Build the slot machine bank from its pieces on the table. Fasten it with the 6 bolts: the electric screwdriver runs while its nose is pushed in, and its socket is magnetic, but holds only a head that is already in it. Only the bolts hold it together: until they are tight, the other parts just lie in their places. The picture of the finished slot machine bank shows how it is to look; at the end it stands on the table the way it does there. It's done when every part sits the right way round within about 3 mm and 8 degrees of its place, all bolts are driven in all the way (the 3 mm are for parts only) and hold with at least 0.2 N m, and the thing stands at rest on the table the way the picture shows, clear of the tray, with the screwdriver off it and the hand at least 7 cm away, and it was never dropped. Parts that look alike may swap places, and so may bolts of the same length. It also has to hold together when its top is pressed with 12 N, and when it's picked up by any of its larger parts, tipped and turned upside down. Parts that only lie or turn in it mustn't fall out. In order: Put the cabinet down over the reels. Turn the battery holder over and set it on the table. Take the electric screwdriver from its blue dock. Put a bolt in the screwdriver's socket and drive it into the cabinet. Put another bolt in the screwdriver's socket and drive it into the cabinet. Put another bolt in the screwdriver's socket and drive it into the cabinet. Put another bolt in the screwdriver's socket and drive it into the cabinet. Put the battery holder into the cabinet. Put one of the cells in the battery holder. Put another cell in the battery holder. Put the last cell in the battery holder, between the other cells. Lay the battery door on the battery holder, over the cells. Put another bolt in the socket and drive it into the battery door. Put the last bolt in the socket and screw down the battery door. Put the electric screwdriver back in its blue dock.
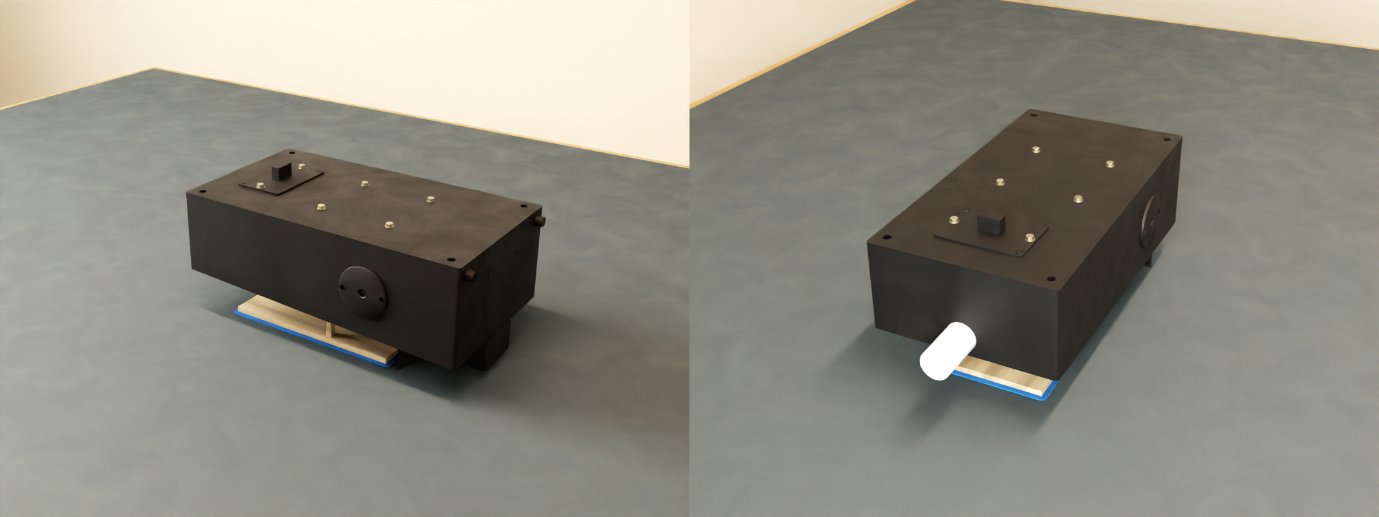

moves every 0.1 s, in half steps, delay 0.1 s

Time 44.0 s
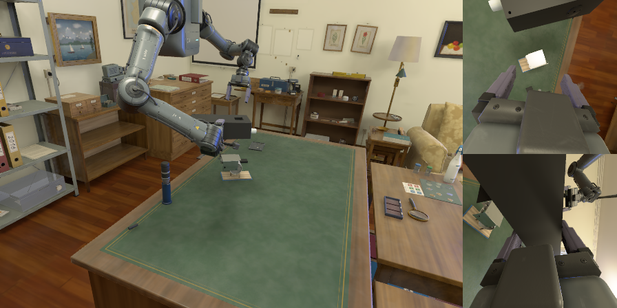C523 R494601552515501599501400501079e424550479 L512583622484589456406499533094e498527720

R500496504504498500500
R500498504504498498500
R501498502
R502498499503500501500
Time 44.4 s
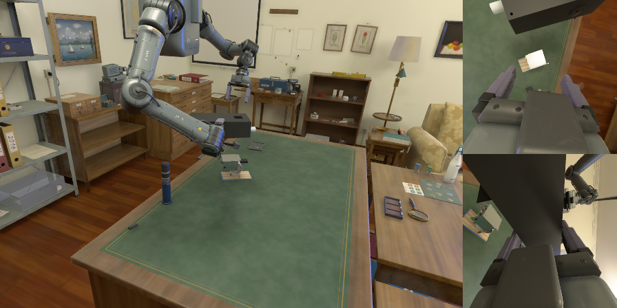C523 R494600553512499599500400499079e426551480 L512583622484589456406499533094e498526720

R500498500
hold
hold
R500500500 L500502500
R500506500e499510498 L500508500
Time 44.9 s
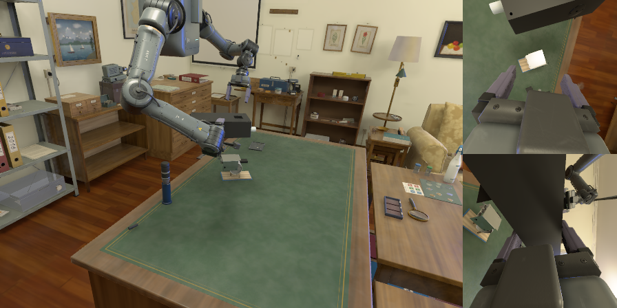C523 R494600553512499599501400499079e426551480 L512583622484589456406499533094e498526720

R500518500e499522498 L500520500
R500532500e500536500 L500534500e504532498
R500542500e500546500 L500544500e504542498
R500552500e500556500 L500552500e502554499
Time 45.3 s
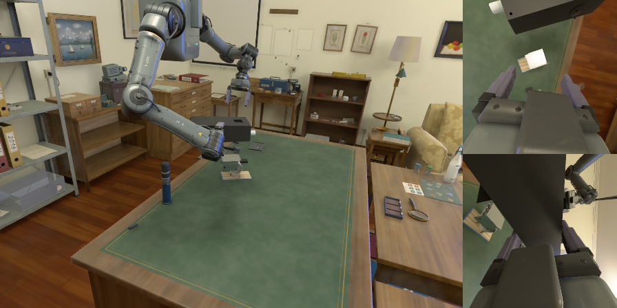C523 R494606553512499599501400499079e426555480 L512589622484589456406499533094e498531720

R500558500e500562500 L500560500e502562499
R500562500e497568497 L500564500e504566500
R500564500e495574493 L500564500500500500500e508570503
R500562500e491576489 L500562500e511570504
